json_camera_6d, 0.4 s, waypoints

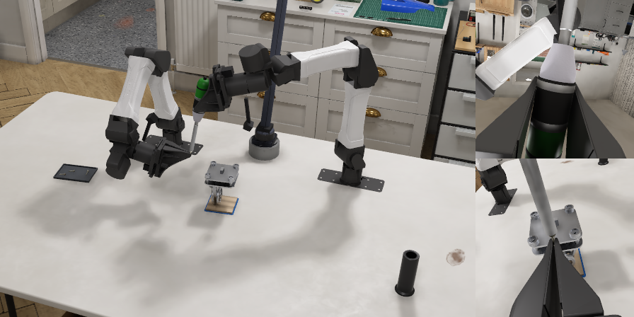R -141 -13 1881, 95 32 -6, -22 51 -83, 2. L -102 -139 1803, -97 14 21, -12 49 -87, 36. Camera 1150, 2 -85 -53
{"right": {"position": [-0.141, -0.013, 1.881], "rotation": [0.236, -0.800, -0.552, -0.221, 0.509, -0.832], "gripper": 0.002}, "left": {"position": [-0.102, -0.139, 1.803], "rotation": [0.227, 0.862, 0.453, -0.120, 0.486, -0.866], "gripper": 0.036}}

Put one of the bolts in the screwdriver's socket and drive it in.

{"right": {"position": [-0.141, -0.015, 1.879], "rotation": [0.232, -0.802, -0.550, -0.226, 0.506, -0.832], "gripper": 0.000}, "left": {"position": [-0.112, -0.140, 1.798], "rotation": [0.295, 0.836, 0.462, -0.112, 0.510, -0.853], "gripper": 0.026}}
